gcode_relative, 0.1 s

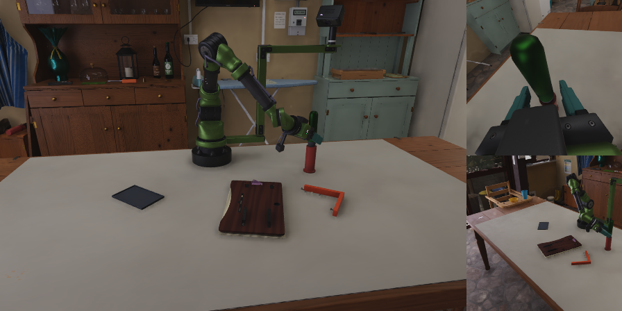R 175 369 136, -43 75 -50, 87 50 0, 60. Camera 1257 -93 507, -92 14 -36, 15 99 0

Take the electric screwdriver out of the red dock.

G91 G1 X0.1 Y0.3 Z0.0 A0.0 B0.0 C0.0 S20.1
